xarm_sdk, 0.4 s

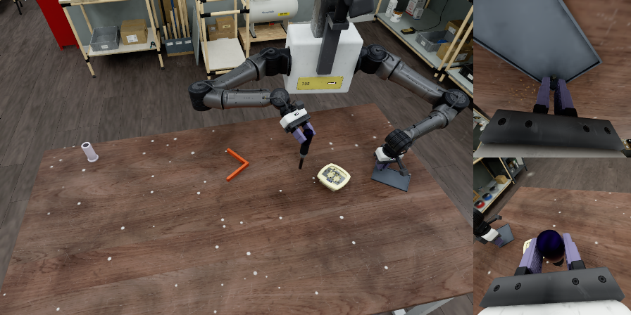R 493 -135 1028, 74 52 -43, 57 -82 0, 37. L 439 237 789, -13 -1 -99, 9 -100 0, 12. Base. Camera 1287 -385 1824, -66 -1 -75, 1 100 -2
right.set_servo_cartesian([492.6, -135.2, 1028.1, 179.9, -64.3, 35.1])
right.set_gripper_position(334)
left.set_servo_cartesian([438.5, 237.0, 788.8, -179.7, 7.7, 5.1])
left.set_gripper_position(109)
base.move(0.0, 0.0, 0.0)

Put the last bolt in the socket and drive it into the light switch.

right.set_servo_cartesian([492.8, -135.5, 1029.0, 179.9, -64.4, 35.2])
right.set_gripper_position(246)
left.set_servo_cartesian([437.8, 237.0, 781.0, -179.8, 7.7, 5.1])
base.move(-0.2, 0.0, 0.0)
